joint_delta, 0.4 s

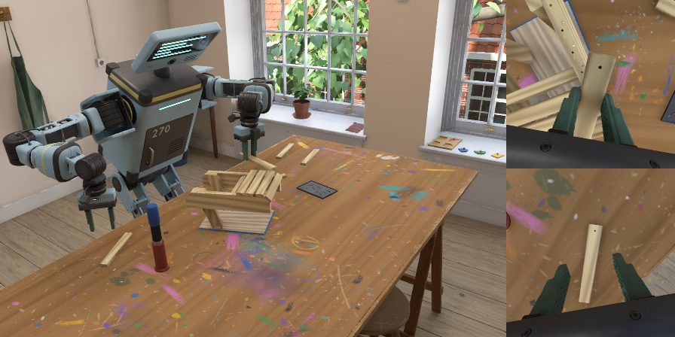R joints 138 99 -118 116 -98 86 59, 349 -528 137, 2 -3 -100, -65 -76 1, 54. L joints 117 13 -83 81 93 -95 56, 529 15 230, -3 -5 -100, 21 98 -6, 27. Torso joints 417. Base. Camera 1550 -1178 868, -59 70 -40, 78 63 -6

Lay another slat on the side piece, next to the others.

R463487468461502439631496 L498450500466487498344473 T503 B500500500
